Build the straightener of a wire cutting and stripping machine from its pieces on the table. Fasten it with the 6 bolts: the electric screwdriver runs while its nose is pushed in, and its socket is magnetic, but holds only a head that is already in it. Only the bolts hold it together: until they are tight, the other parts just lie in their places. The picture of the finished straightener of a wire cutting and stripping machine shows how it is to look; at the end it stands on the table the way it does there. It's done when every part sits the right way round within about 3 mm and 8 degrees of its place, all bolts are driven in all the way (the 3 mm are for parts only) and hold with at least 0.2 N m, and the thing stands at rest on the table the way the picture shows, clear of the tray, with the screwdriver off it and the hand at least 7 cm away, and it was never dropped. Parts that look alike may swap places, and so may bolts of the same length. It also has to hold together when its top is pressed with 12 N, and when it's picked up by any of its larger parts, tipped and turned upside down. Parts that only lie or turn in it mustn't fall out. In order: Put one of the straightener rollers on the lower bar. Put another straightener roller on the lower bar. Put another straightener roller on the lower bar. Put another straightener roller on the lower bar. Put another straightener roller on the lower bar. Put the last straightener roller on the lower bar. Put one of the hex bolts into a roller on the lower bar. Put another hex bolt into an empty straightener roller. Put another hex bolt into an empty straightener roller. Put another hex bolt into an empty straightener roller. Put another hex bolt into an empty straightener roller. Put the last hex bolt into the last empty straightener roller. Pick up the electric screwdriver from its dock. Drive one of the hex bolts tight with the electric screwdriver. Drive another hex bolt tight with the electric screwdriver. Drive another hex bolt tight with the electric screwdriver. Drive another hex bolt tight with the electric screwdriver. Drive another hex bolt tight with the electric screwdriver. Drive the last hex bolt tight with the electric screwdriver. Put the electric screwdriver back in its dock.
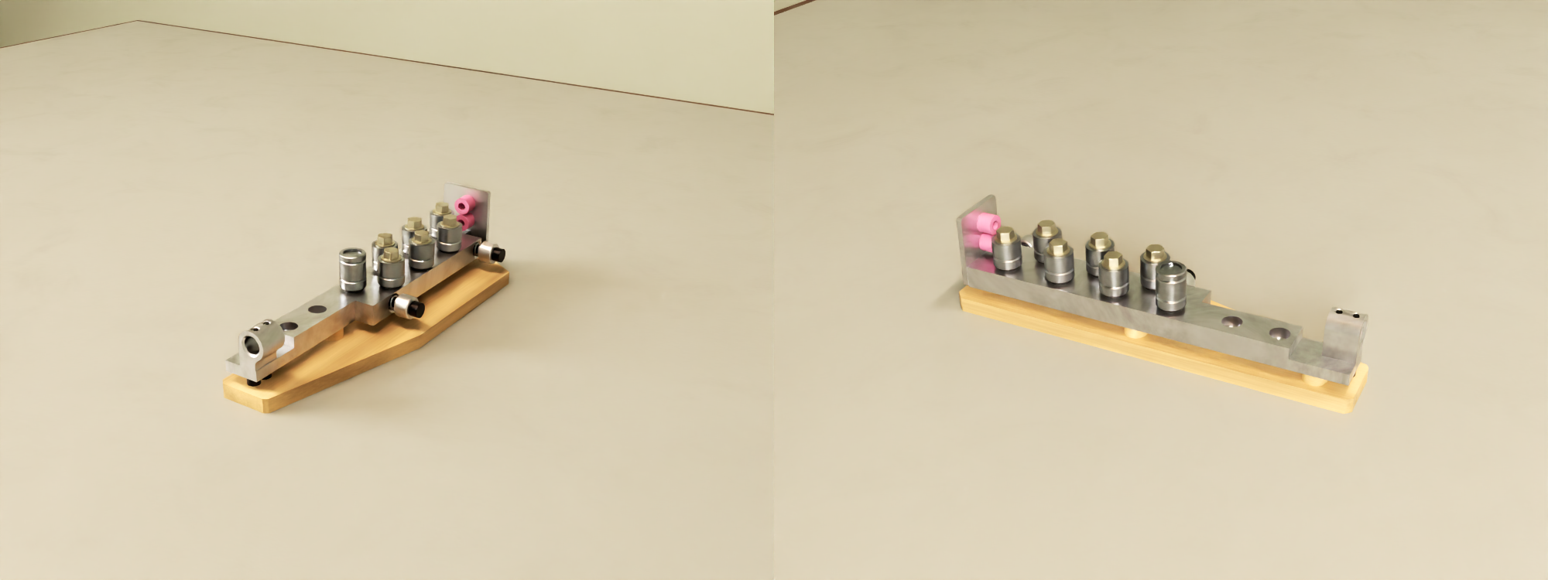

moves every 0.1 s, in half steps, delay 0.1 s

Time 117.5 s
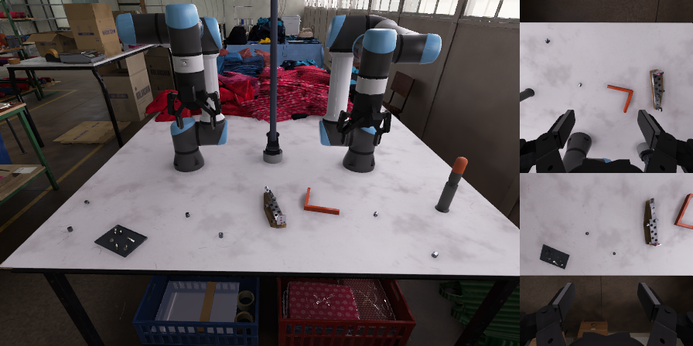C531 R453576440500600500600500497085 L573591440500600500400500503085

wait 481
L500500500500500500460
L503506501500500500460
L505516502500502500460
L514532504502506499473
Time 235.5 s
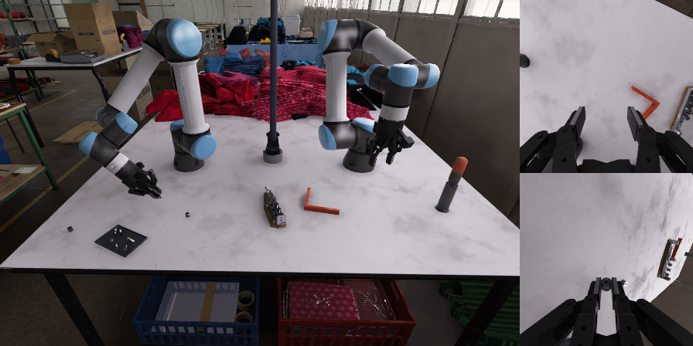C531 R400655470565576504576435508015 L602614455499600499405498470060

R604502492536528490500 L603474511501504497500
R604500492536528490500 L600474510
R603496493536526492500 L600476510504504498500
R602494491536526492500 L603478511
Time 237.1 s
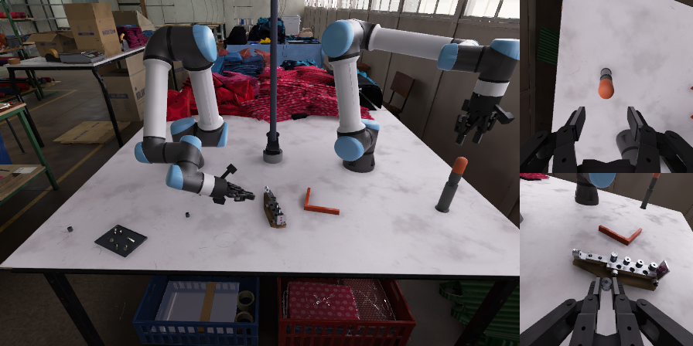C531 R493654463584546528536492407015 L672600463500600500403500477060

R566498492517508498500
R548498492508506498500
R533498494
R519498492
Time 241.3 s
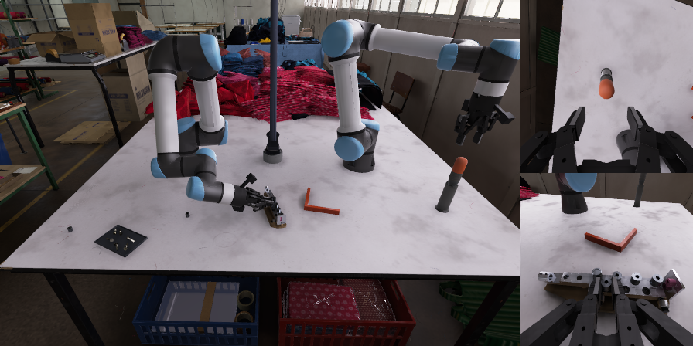C531 R505660461586542529532500405015 L672600463500600500403500477060

hold
hold
hold
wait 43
R500502500500500500505
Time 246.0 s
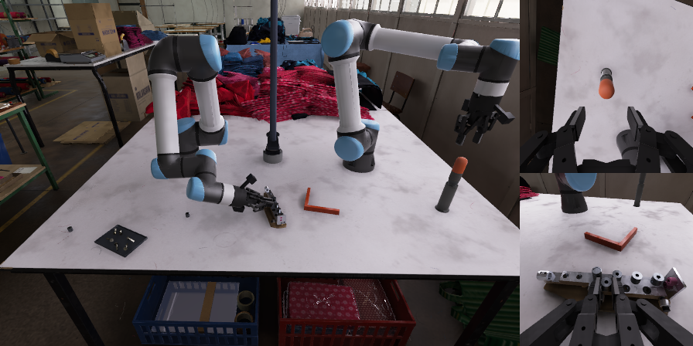C531 R505660461586542529532500405015 L672600463500600500403500477060

R500502500500500500504
R500500500
R497496499
R495490498
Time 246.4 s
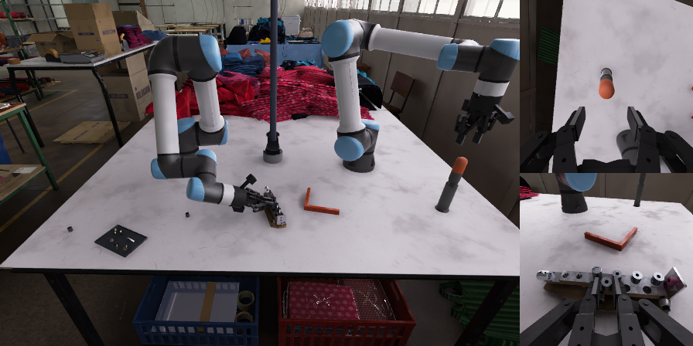C531 R505661461586542529532500405019 L672600463500600500403500477060

R494488497
R492488498
R489486497
R486480494500500500507
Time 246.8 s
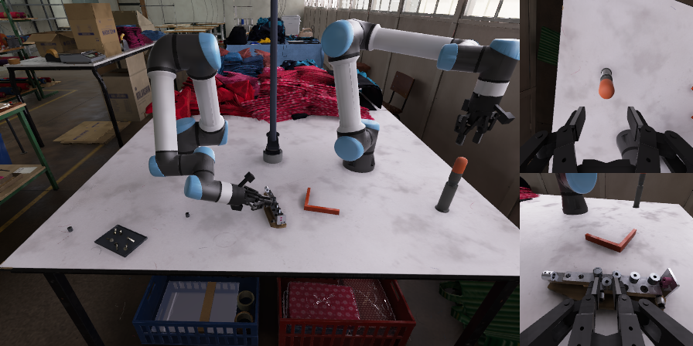C531 R504658461586542528531500405019 L672600463500600500403500477060

R473478492496500509500
R458480493489500522500
R441484495482498534500
R426492497475498547500
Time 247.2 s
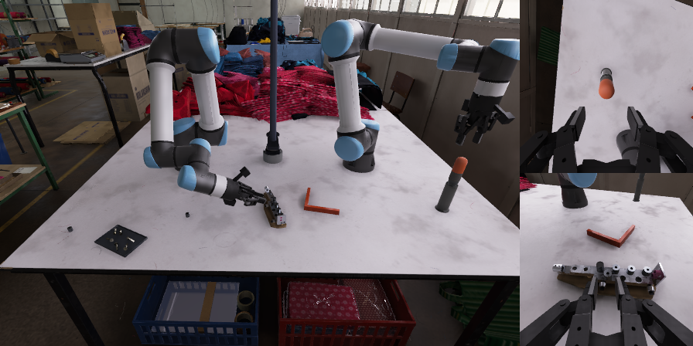C531 R496654460581553526531498405026 L672600463500600500403500477060

R416500495473498555500
R409500494471498561500
R406502494471498561500
R408502490473496560500
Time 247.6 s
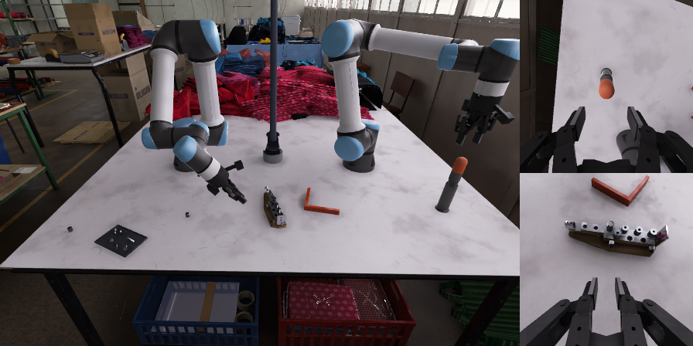C531 R475653458549587511535492407026 L672600463500600500403500477060

R409504492474496562500
R405504492473496564500
R408504493475496563500
R410504494476496565500
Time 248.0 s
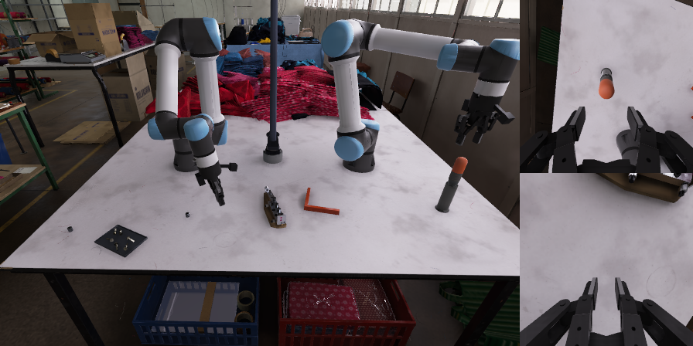C531 R458654457513599496541491409026 L672600463500600500403500477060

R416502495478496561500
R417502497481496558500
R424502498484496551500
R436500498487498543500
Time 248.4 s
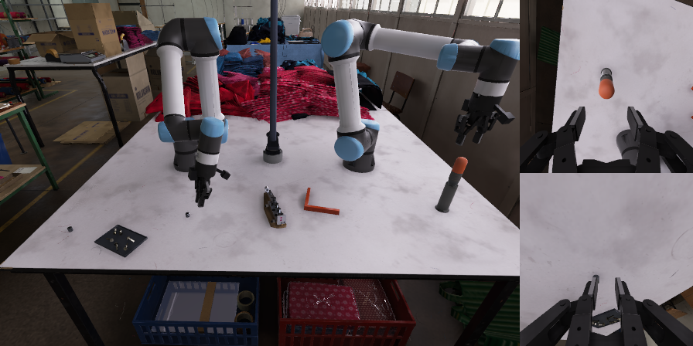C531 R439655456472594482546497411026 L672600463500600500403500477060

R453496498491498530500
R472498499
R486500499498500505500
R494500501
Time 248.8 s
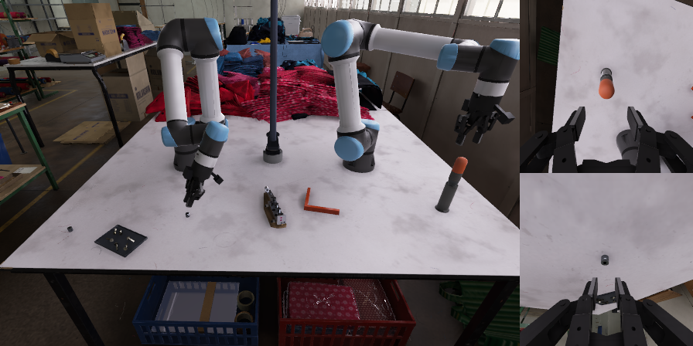C531 R430654456457587477548500412026 L672600463500600500403500477060

hold
R500500500
hold
hold
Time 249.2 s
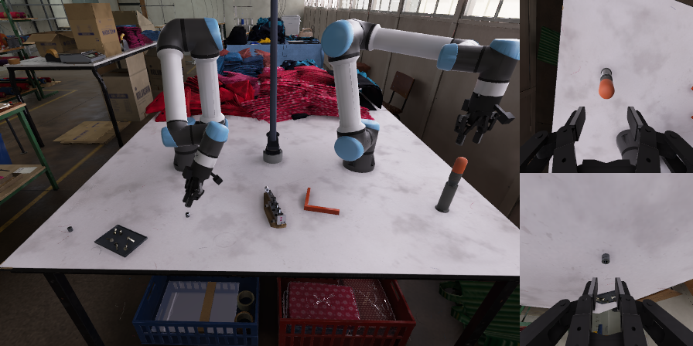C531 R430654456456587476548500412026 L672600463500600500403500477060

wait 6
R501506502
R501514502
R501528502
R501540502
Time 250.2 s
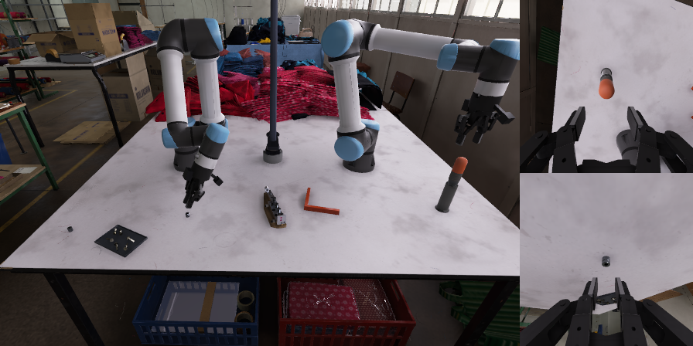C531 R430656456456587476548500412026 L672600463500600500403500477060

R501544502
R500538500498500501500
R500526500
R498518501500500500487
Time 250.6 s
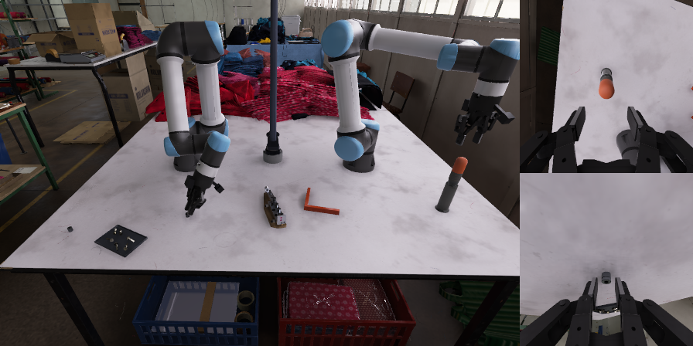C531 R430665456456586476547500412026 L672600463500600500403500477060

hold
R500504500
R501502502500500500497
hold
hold
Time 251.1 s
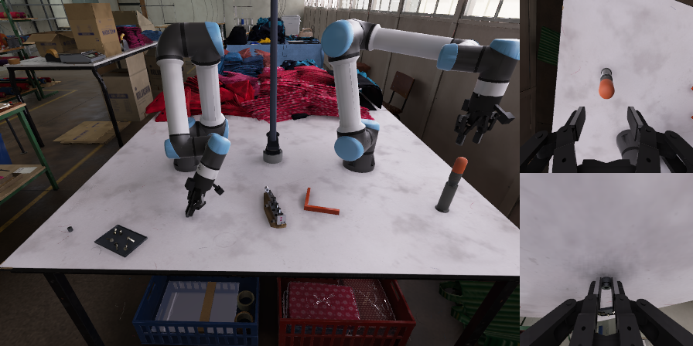C531 R430666456456586476547500412014 L672600463500600500403500477060

hold
R500500500
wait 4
R500498500
R500492500
R499486498
R499486498503500494500
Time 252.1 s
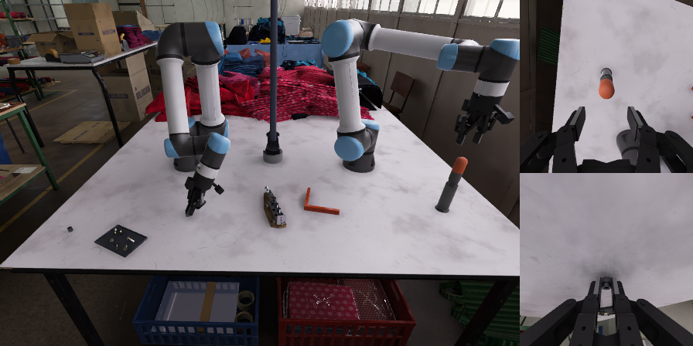C531 R430665456456587476547500412014 L672600463500600500403500477060

R497488499509500484500
R498492496518500470500
R497494495523500458500
R495494496527500449500
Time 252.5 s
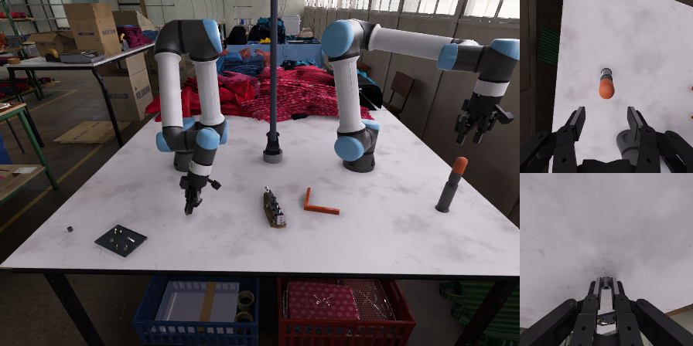C531 R430663456474596487547501412014 L672600463500600500403500477060

R494494497529500444500
R493494495531500443500
R493496495532500442500
R493498495532500442500
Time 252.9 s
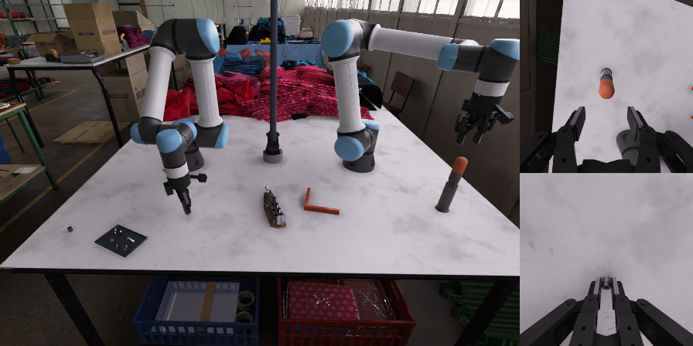C531 R428662455515599508548500412014 L672600463500600500403500477060

R490500494531502440500
R490502494531502440500
R493506495532500442500
R494508497532500445500
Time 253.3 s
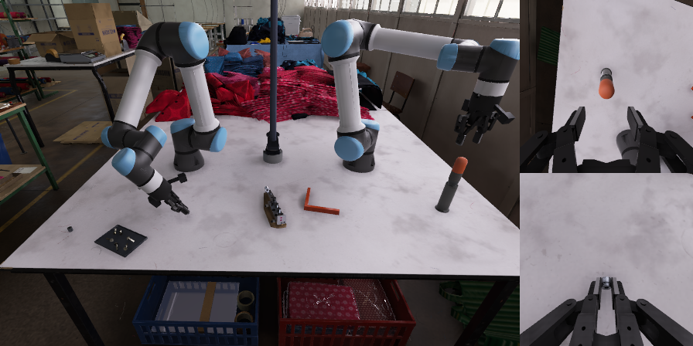C531 R427662454550583526547500412014 L672600463500600500403500477060

R495508498527500449500
R496506497523500458500
R497508499517500468500
R498510501510500481500
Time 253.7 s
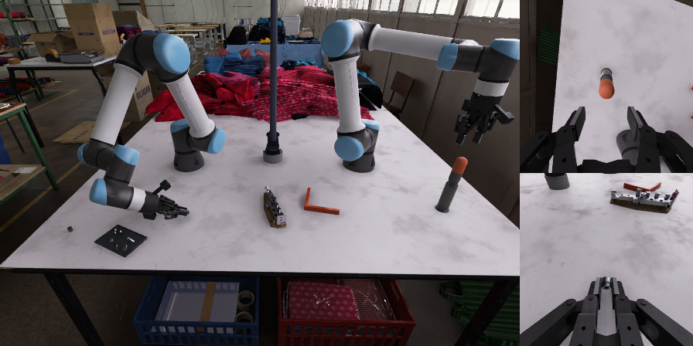C531 R425664453575554539547500412014 L672600463500600500403500477060

R500512500
hold
R500502500502498499500
hold
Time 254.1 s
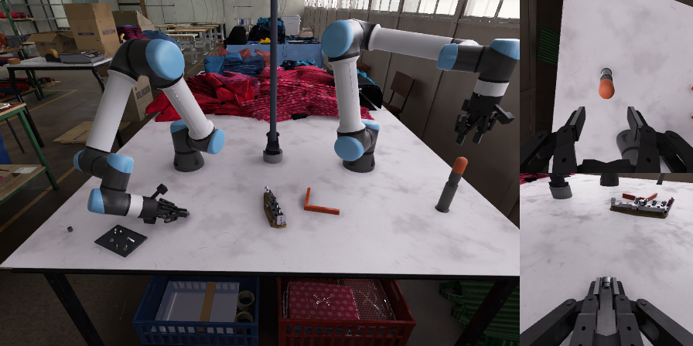C531 R425665453576550541547500412014 L672600463500600500403500477060

hold
R500500500
R500502500
R500504500
R499506503
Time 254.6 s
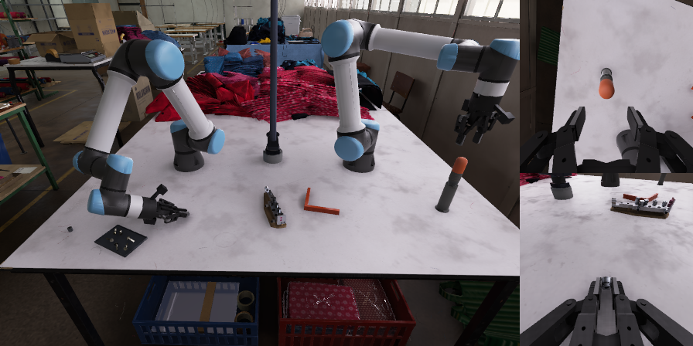C531 R425665453576550541548500412014 L672600463500600500403500477060

hold
R500504500
R500506500
hold
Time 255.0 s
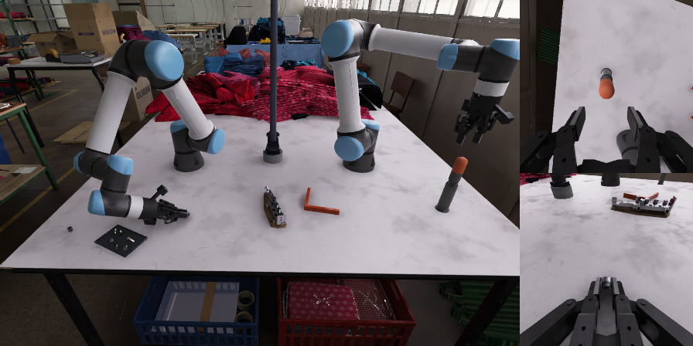C531 R425667454576550541548500412014 L672600463500600500403500477060

R500500500
hold
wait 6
R500500500500500500512
hold
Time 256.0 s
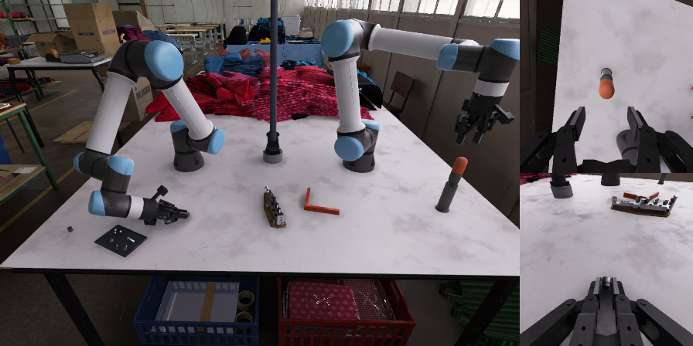C531 R425667454576550541548500412017 L672600463500600500403500477060

hold
hold
R500498500
R500494500
